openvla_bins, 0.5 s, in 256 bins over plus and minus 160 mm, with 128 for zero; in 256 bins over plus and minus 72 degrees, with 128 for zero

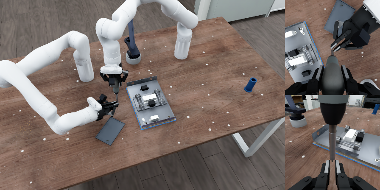R -154 52 1243, 62 -25 74, 73 54 -42, 10. L -133 -60 1134, -2 63 78, -100 -2 -1, 34. Camera 1096, 1 -62 -78

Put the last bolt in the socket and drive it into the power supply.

118 136 113 128 123 135 30 146 109 130 128 128 128 1
